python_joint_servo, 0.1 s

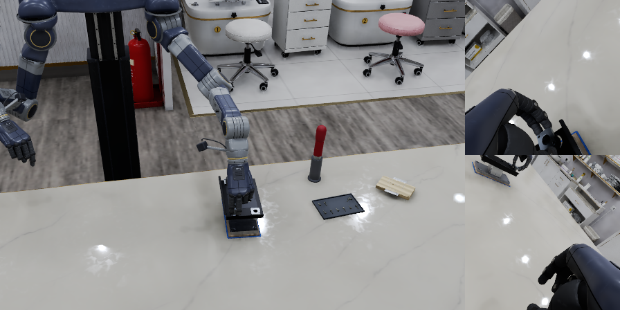R joints 84 24 -59 111 61 -90 -44, 423 -270 163, 14 12 -98, 75 63 18, 17, tips 16 25 124, 16 69 126, 6 44 74, -10 40 66, -22 39 59. L joints 28 67 -48 33 47 -60 -11, 702 342 118, -11 3 -99, -99 9 11, 21, tips 15 -27 124, 23 -64 125, 6 -64 125, -10 -43 56, -22 -42 51. Torso joints 592. Base. Camera 1896 69 1149, -80 18 -57, 20 98 2
right.servo_j([1.462, 0.423, -1.024, 1.936, 1.062, -1.563, -0.764])
right.gripper.move(0.017)
right.move_thumb(0.016, 0.025, 0.124)
right.move_index(0.016, 0.069, 0.126)
right.move_middle(0.006, 0.044, 0.074)
right.move_ring(-0.010, 0.040, 0.066)
right.move_little(-0.022, 0.039, 0.059)
left.servo_j([0.492, 1.164, -0.832, 0.581, 0.817, -1.049, -0.195])
left.gripper.move(0.021)
left.move_thumb(0.015, -0.027, 0.124)
left.move_index(0.023, -0.064, 0.125)
left.move_middle(0.006, -0.064, 0.125)
left.move_ring(-0.010, -0.043, 0.056)
left.move_little(-0.022, -0.042, 0.051)
torso.move(0.592)
base.move(0.000, 0.000, 0.000)

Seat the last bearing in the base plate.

right.servo_j([1.462, 0.423, -1.024, 1.936, 1.063, -1.563, -0.765])
right.move_thumb(0.016, 0.024, 0.124)
left.servo_j([0.411, 1.243, -0.822, 0.403, 0.838, -1.079, -0.232])
left.gripper.move(0.006)
left.move_thumb(0.017, -0.045, 0.119)
left.move_index(0.023, -0.055, 0.123)
left.move_middle(0.006, -0.056, 0.121)
left.move_little(-0.021, -0.042, 0.051)
